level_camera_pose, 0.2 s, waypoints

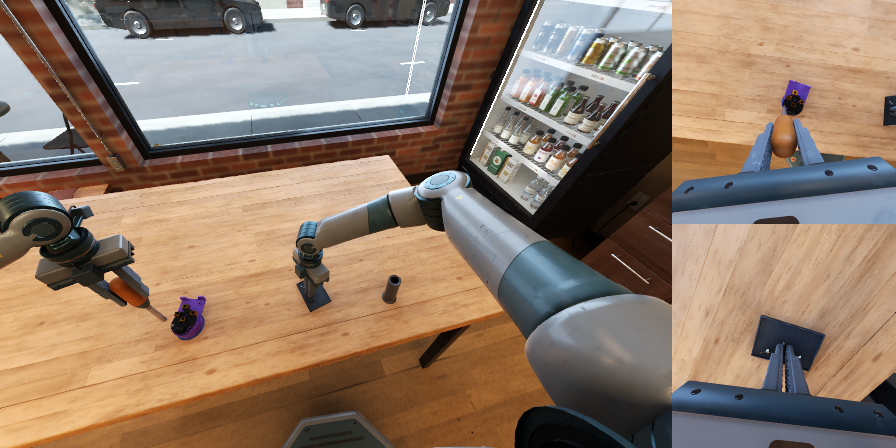R -85 760 409, -8 99 -6, 62 0 -79, 5. L -473 538 279, 0 100 1, 87 0 49, 34. Base. Camera 777, 0 73 69, 100 0 0
R479690352492599494562500421005 L382634320500600501587500549034 B500500500

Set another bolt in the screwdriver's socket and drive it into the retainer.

R478691352500600500562500421008 L382634320500600501587500549024
